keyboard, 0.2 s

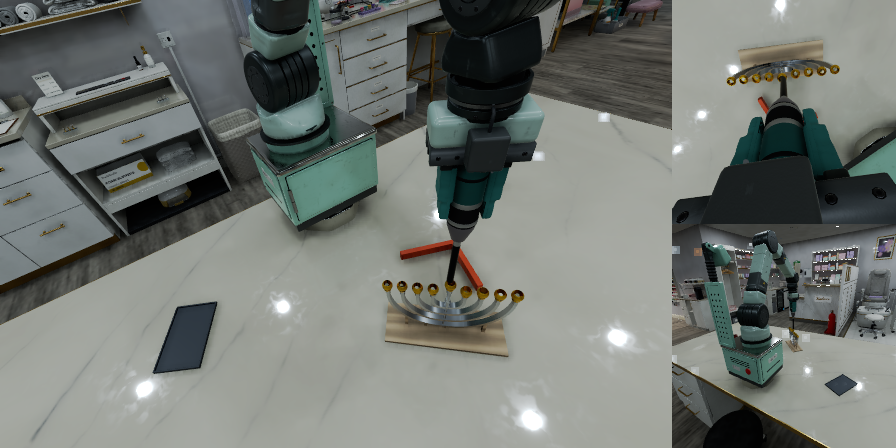R 119 258 284, 0 100 0, -99 0 13, 37. Camera 1330, -10 68 72, 99 15 0

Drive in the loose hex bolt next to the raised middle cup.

> a15 r3 w4 e3 x17
